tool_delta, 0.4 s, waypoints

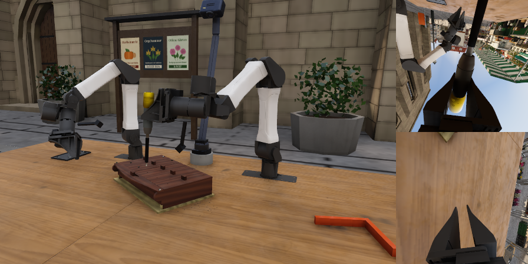R -450 291 1019, 11 80 -59, -3 -59 -81, 21. L -159 126 884, -94 -5 33, -33 -5 -94, 29. Camera 368, 0 19 98, 100 -1 0

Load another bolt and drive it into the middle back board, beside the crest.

R439447479522490458500 L513501501500502498495
